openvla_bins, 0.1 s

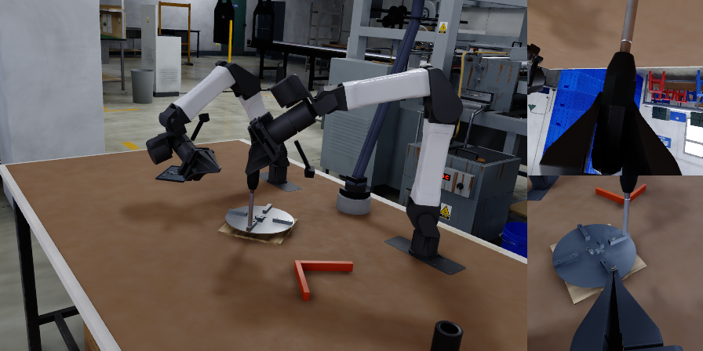R -126 -19 1310, 57 65 -51, -67 1 -74, 1. L -31 -15 1157, -84 51 21, -6 31 -95, 29. Camera 531, 6 -95 -31

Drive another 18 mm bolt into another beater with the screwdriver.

128 128 128 128 128 128 0 128 128 128 128 129 128 61
